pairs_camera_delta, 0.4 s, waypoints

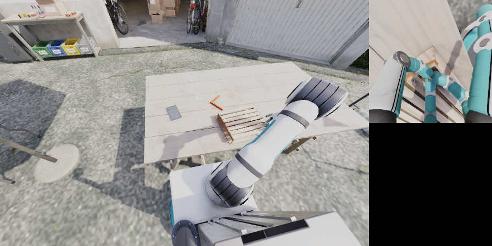R 621 34 878, 0 58 82, -97 21 -15, 1, tips 0 -9 131, 98 -32 141, 5 7 131, -5 7 131, -97 -31 141. Base. Head -11 55. Camera 1573, 0 -58 -82

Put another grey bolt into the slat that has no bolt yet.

position x=-1 y=+3 z=+4 grip=-1 thumb thumb_x=+0 thumb_y=+0 thumb_z=+0 index index_x=+0 index_y=+0 index_z=+0 middle middle_x=-1 middle_y=+0 middle_z=+0 ring ring_x=+1 ring_y=-1 ring_z=-1 little little_x=+0 little_y=+0 little_z=+0 | base forward=+0 left=+0 turn_left=+0.0
